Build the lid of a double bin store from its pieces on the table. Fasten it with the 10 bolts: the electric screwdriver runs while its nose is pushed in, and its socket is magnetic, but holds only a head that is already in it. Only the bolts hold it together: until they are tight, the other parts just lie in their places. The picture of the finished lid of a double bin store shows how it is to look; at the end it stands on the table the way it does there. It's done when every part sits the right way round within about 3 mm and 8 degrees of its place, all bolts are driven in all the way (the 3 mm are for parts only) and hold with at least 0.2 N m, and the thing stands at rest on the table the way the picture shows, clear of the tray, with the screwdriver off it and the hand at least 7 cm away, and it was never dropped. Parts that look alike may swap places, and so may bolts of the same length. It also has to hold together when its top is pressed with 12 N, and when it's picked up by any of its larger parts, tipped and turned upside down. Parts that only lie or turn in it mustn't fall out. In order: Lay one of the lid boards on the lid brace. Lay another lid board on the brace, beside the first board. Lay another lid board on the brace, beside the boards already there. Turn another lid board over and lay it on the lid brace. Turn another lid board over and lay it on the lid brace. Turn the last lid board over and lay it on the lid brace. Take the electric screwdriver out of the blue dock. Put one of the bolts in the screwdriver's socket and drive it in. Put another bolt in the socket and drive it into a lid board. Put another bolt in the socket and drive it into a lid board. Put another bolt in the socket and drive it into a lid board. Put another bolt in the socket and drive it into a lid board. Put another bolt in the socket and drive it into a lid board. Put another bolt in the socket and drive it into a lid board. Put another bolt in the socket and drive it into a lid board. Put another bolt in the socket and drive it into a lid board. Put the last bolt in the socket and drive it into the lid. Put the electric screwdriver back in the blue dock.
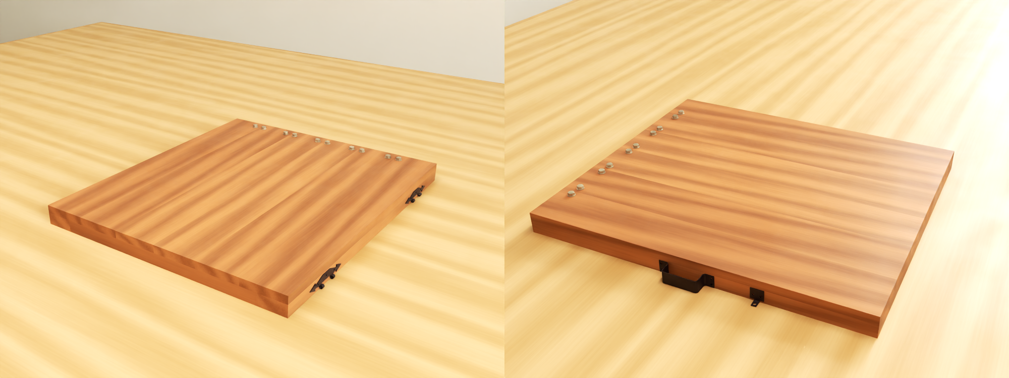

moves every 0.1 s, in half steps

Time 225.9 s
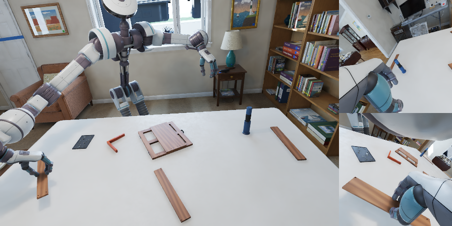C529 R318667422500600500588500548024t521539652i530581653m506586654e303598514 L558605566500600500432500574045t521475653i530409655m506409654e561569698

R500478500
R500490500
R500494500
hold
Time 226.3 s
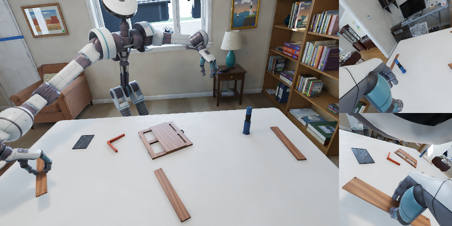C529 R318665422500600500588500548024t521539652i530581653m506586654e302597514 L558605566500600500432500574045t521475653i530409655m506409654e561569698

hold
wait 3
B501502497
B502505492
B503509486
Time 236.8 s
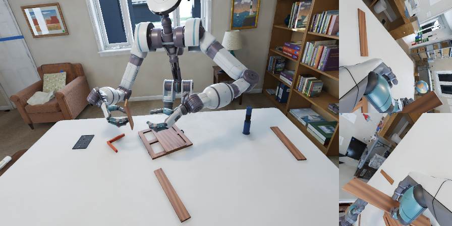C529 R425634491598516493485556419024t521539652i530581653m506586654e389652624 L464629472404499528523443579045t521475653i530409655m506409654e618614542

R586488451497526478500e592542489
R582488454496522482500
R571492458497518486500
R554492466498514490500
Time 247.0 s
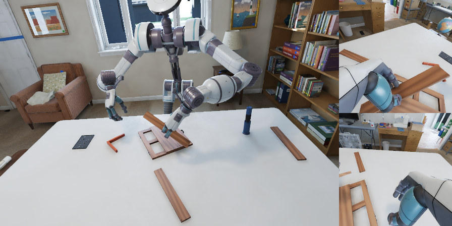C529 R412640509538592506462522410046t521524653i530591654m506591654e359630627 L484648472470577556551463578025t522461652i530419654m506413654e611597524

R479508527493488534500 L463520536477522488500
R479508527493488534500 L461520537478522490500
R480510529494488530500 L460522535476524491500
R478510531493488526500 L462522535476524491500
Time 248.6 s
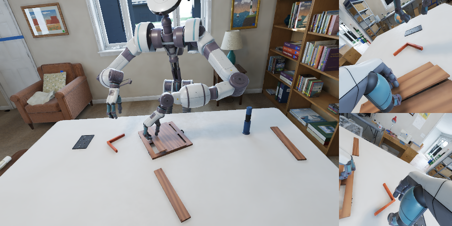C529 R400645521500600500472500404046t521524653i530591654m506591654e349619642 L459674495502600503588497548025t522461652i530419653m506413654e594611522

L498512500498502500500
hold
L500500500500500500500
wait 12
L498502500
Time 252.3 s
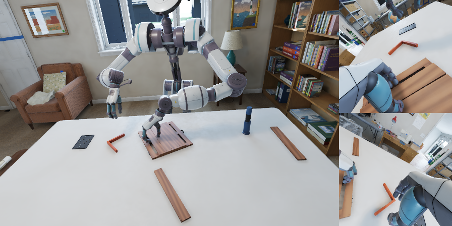C529 R400645521500600500472500404046t521524653i530591654m506591654e349619642 L457679495507600502591493541047t521476653i530409655m506409655e591610520

L507500503
L507498503
L507500503
L506500501
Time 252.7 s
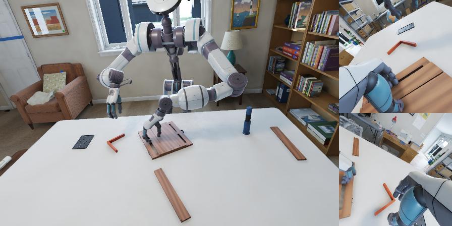C529 R400645521500600500472500404046t521524653i530591654m506591654e349619642 L459679496507600503591492540047t521476653i530409655m506409655e592610520

L504500501
hold
L498498500
L495496497
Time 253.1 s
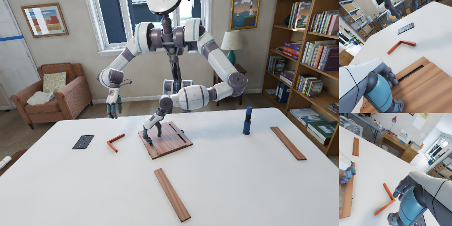C529 R400645521500600500472500404046t521524653i530591654m506591654e349619642 L459679496507600503591492540047t521476653i530409655m506408655e592610520

L493490497
L496482499
L500482500
hold
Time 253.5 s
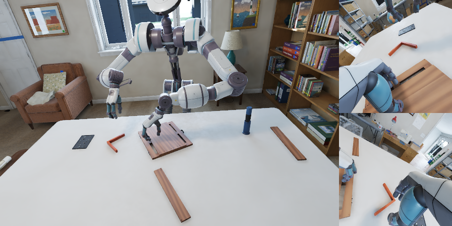C529 R400645521500600500472500404046t521524653i530591654m506591654e349619642 L458676496507600503591492540047t521476653i530409655m506408655e592609519

hold
hold
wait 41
L500498500
L500494500
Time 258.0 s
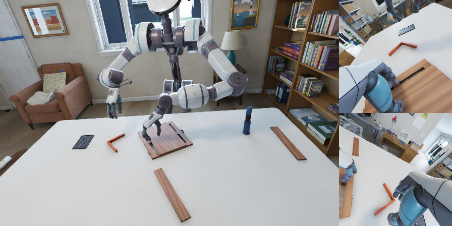C529 R400645521500600500472500404046t521524653i530591654m506591654e349619642 L458675496507600503591492540047t521476653i530409655m506408655e592609519

L500488500
L500482500
L500476500
L500470500
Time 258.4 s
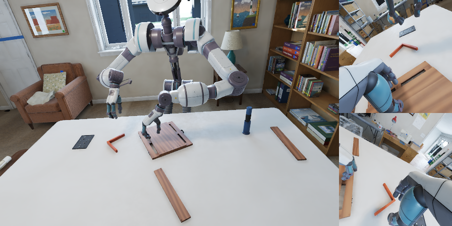C529 R400645521500600500472500404046t521524653i530591654m506591654e349619642 L458671496507600503591492540047t521476653i530409655m506408655e592607518

L498470500
L498472500
L498478500
L500486498e500488492
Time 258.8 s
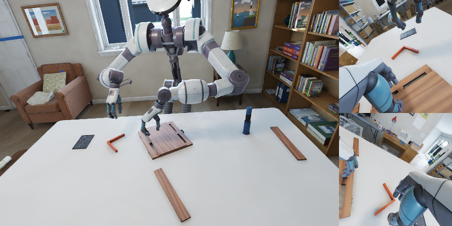C529 R400645521500600500472500404046t521524653i530591654m506591654e349619642 L458666496507600503591492540047t521476653i530409655m506408655e592605517

L500494500
R500500500 L500496500
hold
hold
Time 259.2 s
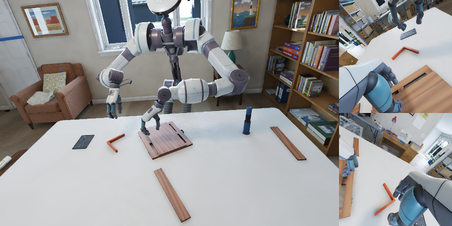C529 R400645521500600500472500404046t521524653i530591654m506591654e349619642 L458665496507600503591492540047t521476653i530409655m506408655e592604516

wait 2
B499501498
B498502492
B497503488
B497502491
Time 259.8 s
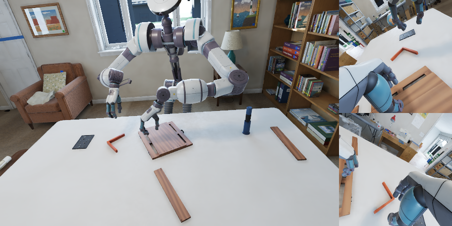C529 R398645524500600500470500405046t521524653i530591654m506591654e350619646 L456665497507600503592492538047t521476653i530409655m506408655e591604515

hold
hold
L500502498
hold
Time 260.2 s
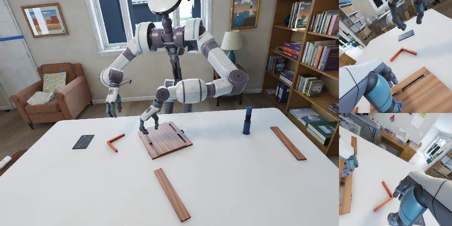C529 R398645525500600500469500405046t521524653i530591654m506591654e350619647 L456665498507600503592492538047t521476653i530409655m506408655e590604515

hold
hold
hold
hold
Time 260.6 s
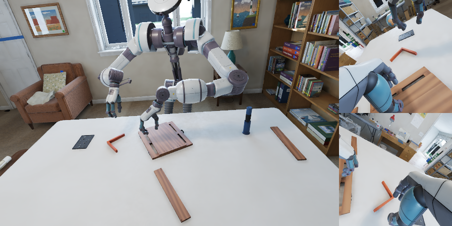C529 R398645525500600500469500405046t521524653i530591654m506591654e350619647 L456665498507600503592492538047t521476653i530409655m506408655e591604515

hold
hold
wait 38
B502500501
B506500504
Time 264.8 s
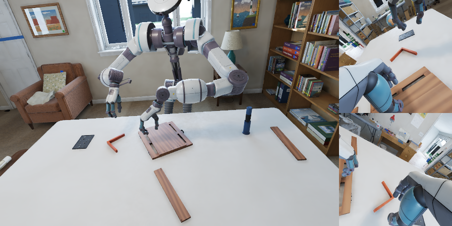C529 R398645524500600500470500405046t521524653i530591654m506591654e350620647 L456665497507600502592492538047t521476653i530409655m506408655e591604515

B507500505
hold
hold
hold
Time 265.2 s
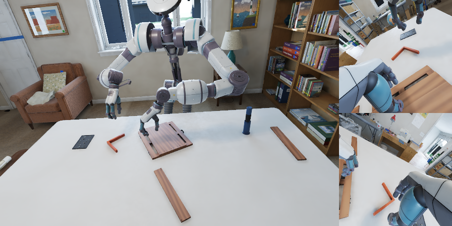C529 R398645521500600500470500404046t521524653i530591654m506591654e349620643 L457665495507600503592492539047t521476653i530409655m506408655e591604514

hold
hold
hold
hold
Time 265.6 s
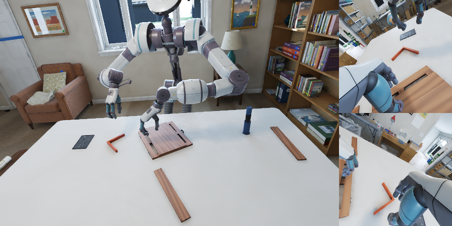C529 R398645522500600500470500404046t521524653i530591654m506591654e349619644 L457665495507600503592492539047t521476653i530409655m506408655e591604514

hold
hold
hold
hold
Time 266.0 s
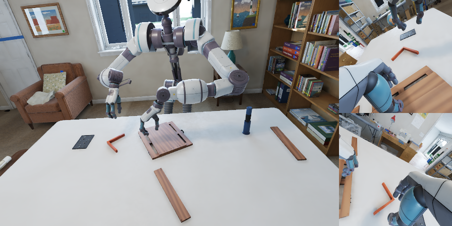C529 R398645522500600500470500404046t521524653i530591654m506591654e349619644 L457665496507600503592492539047t521476653i530409655m506408655e591604514

hold
hold
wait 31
L502500498
L503498493
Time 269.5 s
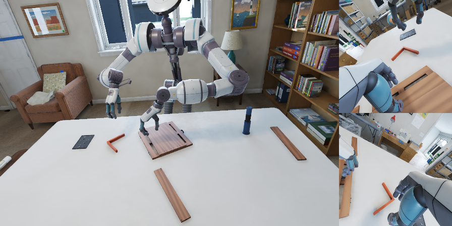C529 R398645522500600500470500404046t521524653i530591654m506591654e349619644 L457665495507600503592492539047t521476653i530409655m506408655e591604514

L504496481
L507494466
L514492450
L519492435500498502500
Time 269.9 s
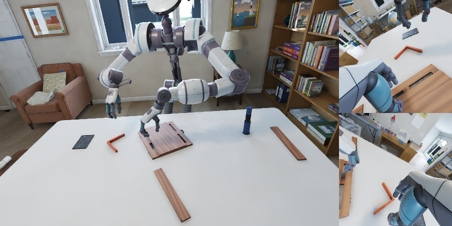C529 R398645522500600500470500404046t521524653i530591654m506591654e349619644 L458664488507600503592492539047t521476653i530409655m506408655e592602513

L522494420
L524496411498498502500
L523494405e504478489
L524498403498498502500
